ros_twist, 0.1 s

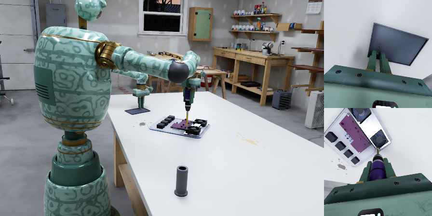R 423 -416 194, 1 0 -100, -7 -100 0, 32. L 572 86 27, 0 0 -100, -99 15 0, 11. Base. Camera -716 -1223 557, 72 63 -28, 66 -75 4

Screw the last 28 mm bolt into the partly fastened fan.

right_twist: {linear: {x: 0.000, y: 0.000, z: 0.000}, angular: {x: 0.00, y: 0.00, z: 0.00}}
right_gripper: {position: 0.000}
left_twist: {linear: {x: -0.007, y: -0.009, z: 0.007}, angular: {x: 0.04, y: 0.00, z: -1.49}}
left_gripper: {position: 0.011}
cmd_vel: {linear: {x: 0.000, y: 0.000}, angular: {z: 0.00}}
